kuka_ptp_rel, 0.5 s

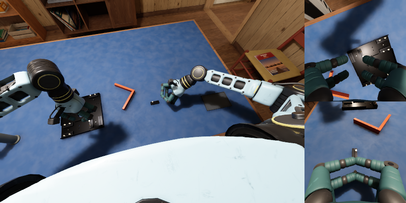R joints 30 61 -59 106 105 -50 17, 394 -133 806, -1 73 -68, 100 1 0, 0, tips 19 -5 109, 19 6 109, -19 5 108, -19 -5 108. L joints 64 64 -74 128 85 -99 -47, 329 232 902, -19 7 -98, 33 94 0, 26, tips 19 21 109, 19 -21 109, -19 -21 109, -19 21 109. Torso joints 689. Base. Camera 113 -14 1368, 43 -10 -90, -22 -97 0

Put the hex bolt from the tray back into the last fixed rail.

R: PTP_REL {A1 -3.96, A2 -6.30, A3 1.65, A4 -5.72, A5 5.85, A6 1.51, A7 -8.45}
L: GRIP(26.2)
